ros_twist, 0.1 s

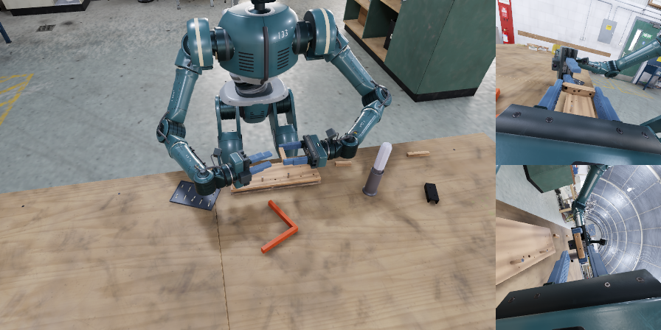R 442 -52 137, -31 95 -1, 0 1 100, 35. L 430 6 139, 0 -100 0, -100 0 0, 58. Base. Camera 1138 -212 819, -70 10 -70, 16 99 -2

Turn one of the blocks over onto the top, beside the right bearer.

right_twist: {linear: {x: 0.000, y: 0.036, z: -0.003}, angular: {x: 0.00, y: 0.00, z: 0.00}}
right_gripper: {position: 0.035}
left_twist: {linear: {x: 0.000, y: 0.000, z: 0.000}, angular: {x: 0.00, y: 0.00, z: 0.00}}
left_gripper: {position: 0.048}
cmd_vel: {linear: {x: 0.000, y: 0.000}, angular: {z: 0.00}}
